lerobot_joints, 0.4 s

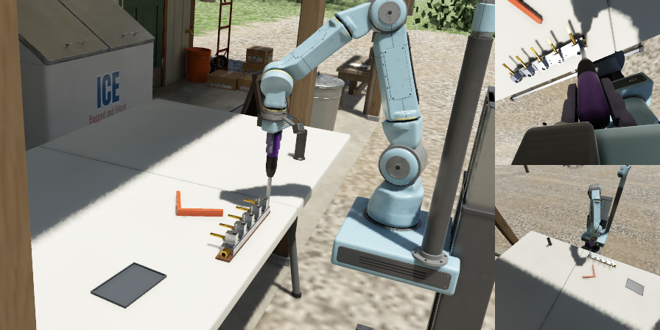R joints 7 12 30 124 -23 54 25, 412 119 211, 0 0 -100, -20 -98 0, 32. Torso joints 457. Base. Camera -20 1524 720, 31 -88 -36, -93 -36 9
{"j1.pos": 7.2, "j2.pos": 11.9, "j3.pos": 29.5, "j4.pos": 123.6, "j5.pos": -22.9, "j6.pos": 53.9, "j7.pos": 25.0, "grip.pos": 45, "t1.pos": 456.8, "forward.pos": 0.0, "left.pos": 0.0, "turn_left.pos": 0.0}

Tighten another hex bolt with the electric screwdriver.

{"j1.pos": 7.4, "j2.pos": 10.5, "j3.pos": 29.6, "j4.pos": 122.4, "j5.pos": -23.0, "j6.pos": 56.7, "j7.pos": 23.4, "grip.pos": 0, "t1.pos": 456.7, "forward.pos": 0.0, "left.pos": 0.0, "turn_left.pos": 0.0}
